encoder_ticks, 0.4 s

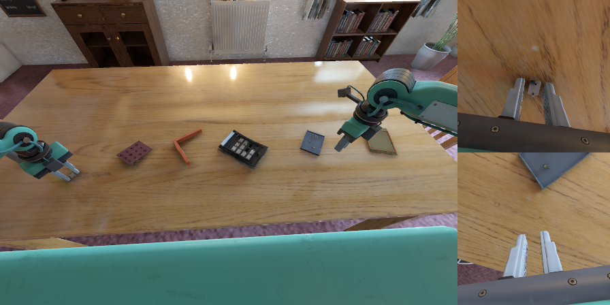R joints 93 77 -96 122 -91 87 13, 455 -387 133, 0 0 -100, 53 -85 0, 18. L joints 71 85 -90 102 -96 72 -107, 465 556 17, 1 -1 -100, 81 -58 1, 25. Torso joints 558. Base. Head -3 54. Camera 126 -3 579, 58 -3 -81, -5 -100 0
3106,2926,956,3439,1015,3036,2199,18,2858,3018,1027,3213,960,2865,825,25,558,0,0,2048,2013,2663

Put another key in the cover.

3106,2926,956,3440,1015,3036,2199,18,2857,3018,1027,3212,961,2865,818,20,558,0,0,2048,2013,2663
